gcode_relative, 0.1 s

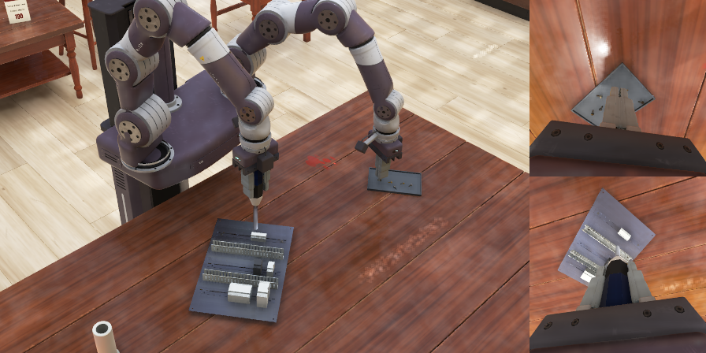R 350 -129 209, 0 0 -100, 26 97 0, 33. L 471 281 47, 3 3 -100, -89 45 -1, 2. Base. Camera 1071 -1062 1218, -46 62 -64, 80 60 1

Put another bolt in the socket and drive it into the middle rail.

T1 G91 G1 X0.0 Y0.0 Z0.0 A0.0 B0.0 C0.0 S0.4
T2 G91 G1 X-0.7 Y0.5 Z0.0 A-0.1 B0.3 C4.1 S15.0
